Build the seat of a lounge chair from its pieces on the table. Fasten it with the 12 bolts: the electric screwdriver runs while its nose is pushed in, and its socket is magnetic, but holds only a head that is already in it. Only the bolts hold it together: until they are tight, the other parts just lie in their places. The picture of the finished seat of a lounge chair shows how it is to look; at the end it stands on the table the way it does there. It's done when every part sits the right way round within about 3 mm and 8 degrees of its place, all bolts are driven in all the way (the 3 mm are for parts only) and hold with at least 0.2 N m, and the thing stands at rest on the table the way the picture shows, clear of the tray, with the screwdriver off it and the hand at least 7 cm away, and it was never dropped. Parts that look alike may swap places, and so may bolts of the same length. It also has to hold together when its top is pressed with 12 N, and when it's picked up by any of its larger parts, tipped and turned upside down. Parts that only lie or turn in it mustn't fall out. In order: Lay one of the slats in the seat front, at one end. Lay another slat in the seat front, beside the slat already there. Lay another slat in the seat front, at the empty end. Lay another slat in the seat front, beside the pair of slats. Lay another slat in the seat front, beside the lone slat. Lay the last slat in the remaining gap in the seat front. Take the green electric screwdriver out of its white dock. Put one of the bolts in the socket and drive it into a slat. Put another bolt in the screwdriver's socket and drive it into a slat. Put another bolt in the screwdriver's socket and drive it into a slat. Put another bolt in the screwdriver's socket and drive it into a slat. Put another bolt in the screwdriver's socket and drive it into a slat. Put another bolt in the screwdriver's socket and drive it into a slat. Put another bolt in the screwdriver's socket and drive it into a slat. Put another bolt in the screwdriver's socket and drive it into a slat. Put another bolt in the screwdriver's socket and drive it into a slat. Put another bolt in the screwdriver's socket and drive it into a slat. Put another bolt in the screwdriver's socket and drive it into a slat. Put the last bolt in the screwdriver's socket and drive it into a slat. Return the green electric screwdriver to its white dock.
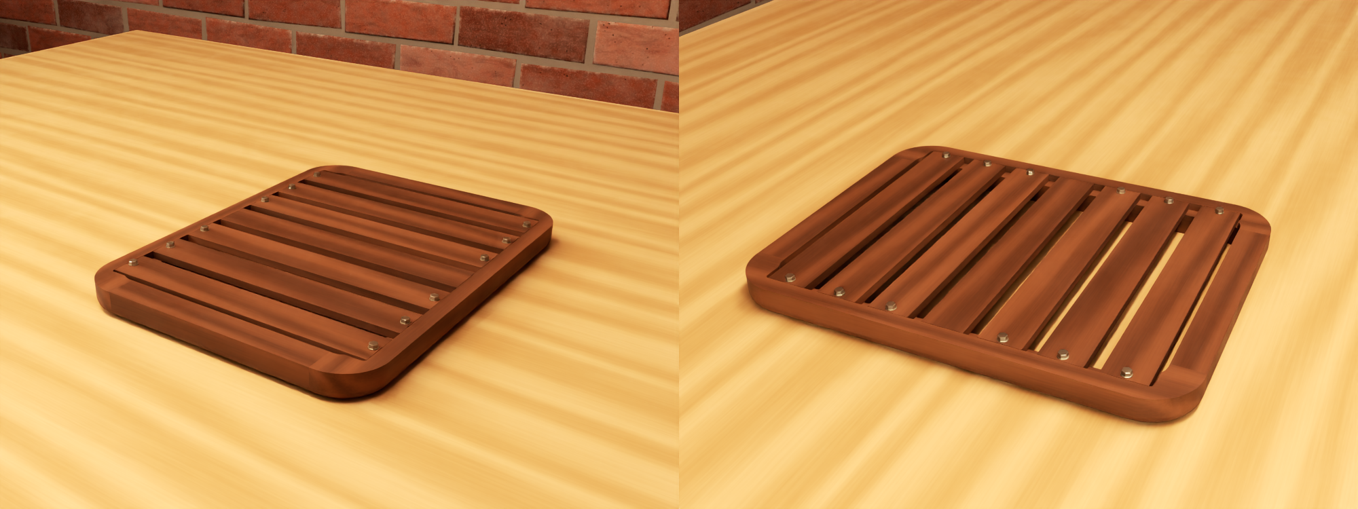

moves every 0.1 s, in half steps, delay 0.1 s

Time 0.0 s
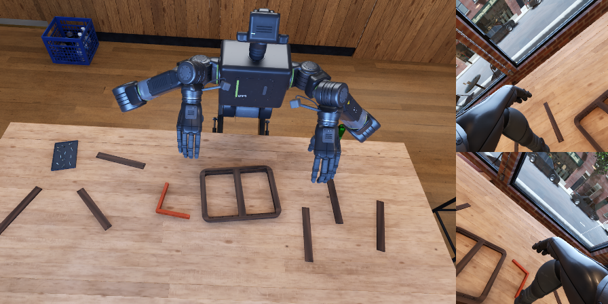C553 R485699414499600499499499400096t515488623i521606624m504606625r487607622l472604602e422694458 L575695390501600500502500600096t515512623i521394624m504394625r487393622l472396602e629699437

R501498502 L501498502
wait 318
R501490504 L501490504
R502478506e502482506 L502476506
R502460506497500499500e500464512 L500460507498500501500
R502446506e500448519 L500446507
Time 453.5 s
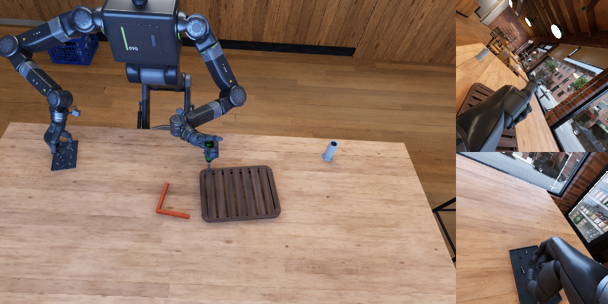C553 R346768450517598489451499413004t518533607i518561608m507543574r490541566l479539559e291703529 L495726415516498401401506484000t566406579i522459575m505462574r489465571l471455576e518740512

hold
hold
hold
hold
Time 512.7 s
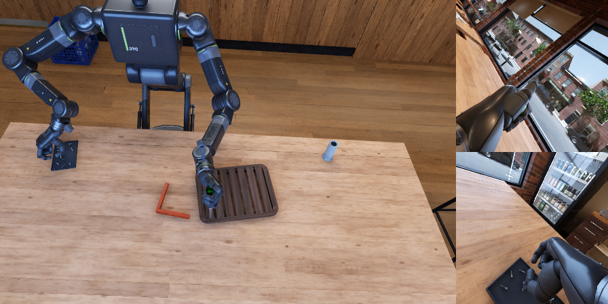C553 R336768440501597477417488446004t518533606i518561608m506543574r490540566l478539559e297709518 L488720366456493411411513543000t566406579i522460575m505463573r489469568l472459574e510732494

hold
L500502500
hold
Lr500498495
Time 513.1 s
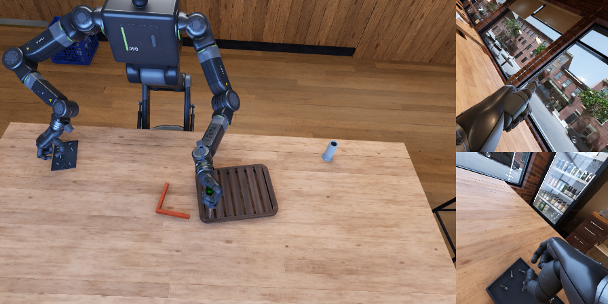C553 R336768440501597477417488446004t518533606i518561608m506543574r490540566l478539559e297709518 L488721366456493411411513543000t566406579i522460575m505463573r489469568l472459574e509732493

hold
hold
hold
hold
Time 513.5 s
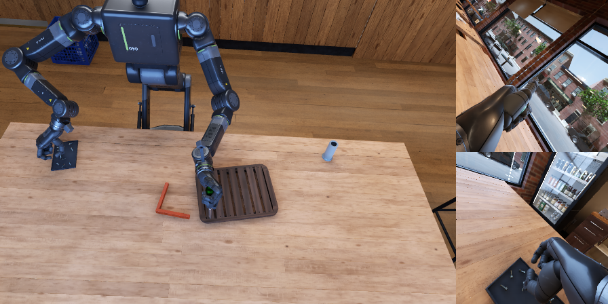C553 R336768440501597477417488446004t518533606i518561608m506543574r490540566l478539559e297709518 L488721366456494411411513543000t566406579i522460575m505463573r489469568l472459574e509732493

hold
Li500499494
hold
hold
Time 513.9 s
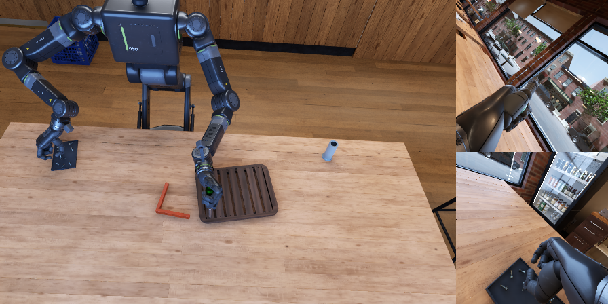C553 R336768440501597477417488446004t518533606i518561608m506543574r490540566l478539559e297709518 L488721366455494411411513543000t566406579i522460574m505463573r489469568l472459574e509732493

hold
hold
hold
hold
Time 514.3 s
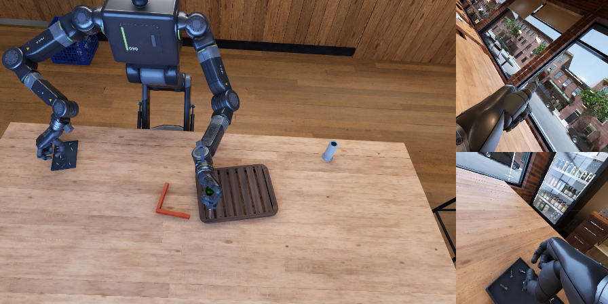C553 R336768440501597477417488446004t518533606i518561608m506543574r490540566l478539559e297709518 L488721366455494411411513543000t566406579i521460574m505463573r489469568l472459574e509732493

hold
hold
hold
hold
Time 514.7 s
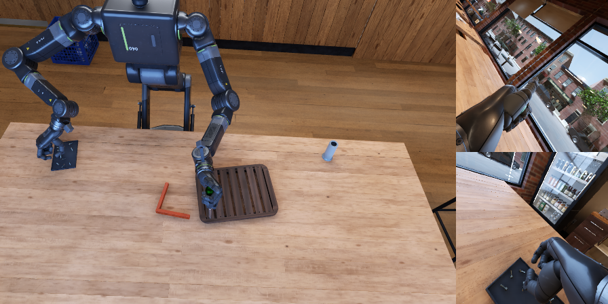C553 R336768440501597477417488446004t518533606i518561608m506543574r490540566l478539559e297709518 L488721366456494411411513543000t566406579i521460574m505463573r489469568l472459574e509732493

hold
hold
Lm501498494
hold
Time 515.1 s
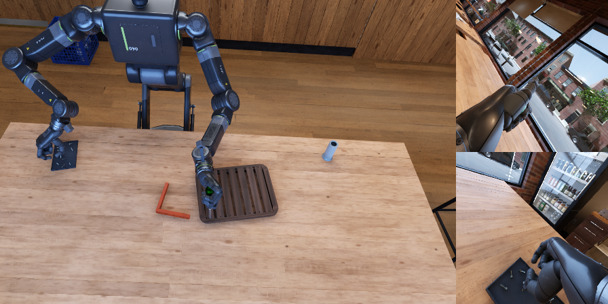C553 R336768440501597477417488446004t518533606i518561608m506543574r490540566l478539559e297709518 L488721366456494411411513543000t566406579i521460574m505463573r489469568l472459574e509732493

hold
hold
L502498503
L504494502
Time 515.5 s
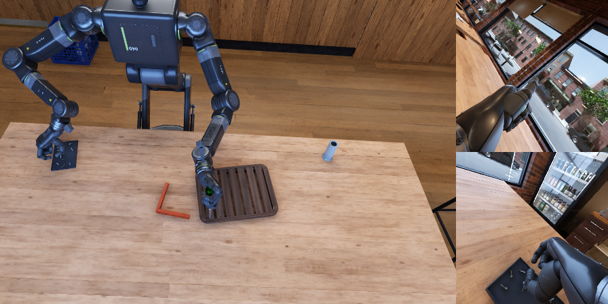C553 R336768440501597477417488446004t518533606i518561608m506543574r490540566l478539559e297709518 L488721366456494411411513543000t566406579i521460574m505463573r489469568l472459574e509732493

hold
hold
hold
L499494503
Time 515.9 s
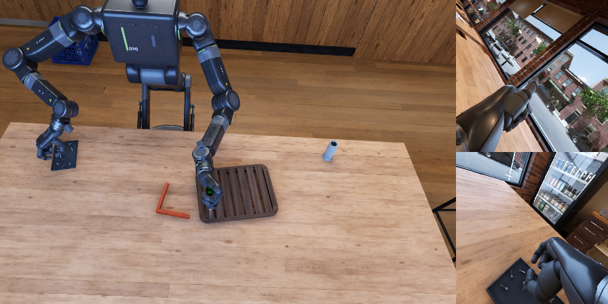C553 R336768440501597477417488446004t518533606i518561608m506543574r490540566l478539559e297709518 L488721366456493411411513543000t566406579i521460574m505463573r489469568l472459574e510732493

L499496503
L502498503
L502498503
L499498503
hold
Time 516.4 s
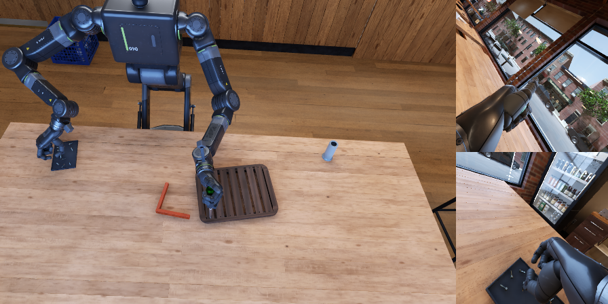C553 R336768440501597477417488446004t518533606i518561608m506543574r490540566l478539559e297709518 L488721366456493411411513543000t566406579i521460574m505463573r489469568l472459574e510732494

L500498500
L500498500501500502500
L500498500
L501498502
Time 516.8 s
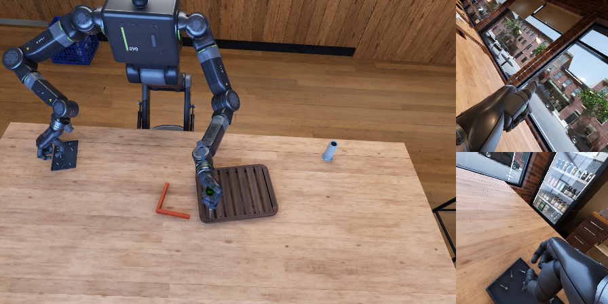C553 R336768440501597477417488446004t518533606i518561608m506543574r490540566l478539559e297709518 L488722366456493411411513543000t566406579i521461574m505463573r489469568l472459574e509732494

hold
hold
hold
hold
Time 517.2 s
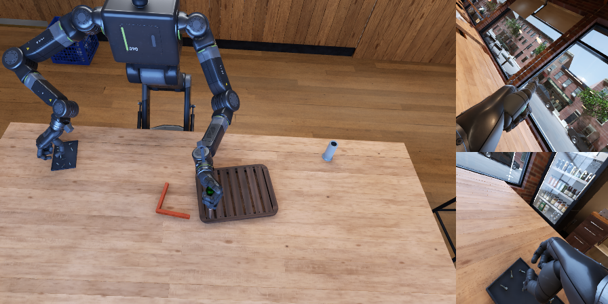C553 R336768440501597477417488446004t518533606i518561608m506543574r490540566l478539559e297709518 L488722366456493411411513543000t566406579i521461574m505463573r489469568l472459574e509732494

hold
hold
hold
hold
